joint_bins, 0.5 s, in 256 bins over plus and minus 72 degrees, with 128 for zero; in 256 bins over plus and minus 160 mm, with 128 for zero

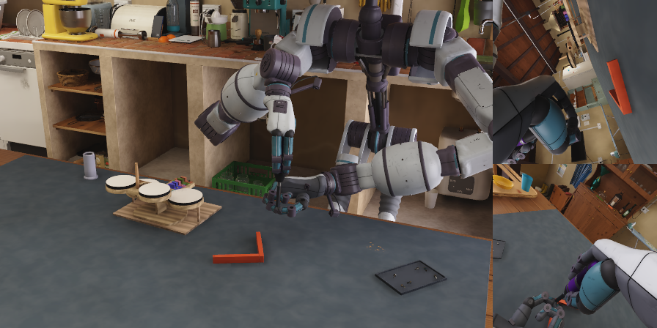R joints 84 25 -41 108 40 -97 31, 768 -38 1017, 2 -2 -100, 94 34 1, 25, tips 23 35 153, 34 79 154, 10 81 154. L joints 97 38 -103 111 -45 -46 39, 775 -43 888, 99 1 -13, -3 98 -20, 0, tips 25 -51 133, 28 -65 134, 9 -55 82. Torso joints 418. Base. Camera 2017 472 1547, -84 -41 -37, -44 90 0

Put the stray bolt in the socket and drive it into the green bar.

131 127 129 128 130 125 128 21 128 128 128 128 128 128 128 128 128 128 128 128 128 128 128 128 0 128 127 128 128 129 127 128 127 127 128 128 128 128
